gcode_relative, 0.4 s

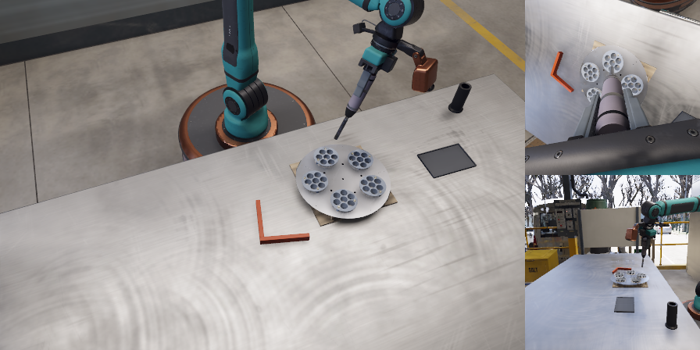R 460 335 260, 21 -28 -93, -77 53 -34, 32. Base. Camera 1384 87 1046, -63 -1 -78, -2 100 0

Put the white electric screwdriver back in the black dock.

G91 G1 X-44.8 Y81.4 Z12.9 A4.0 B2.2 C-0.4 S0.6
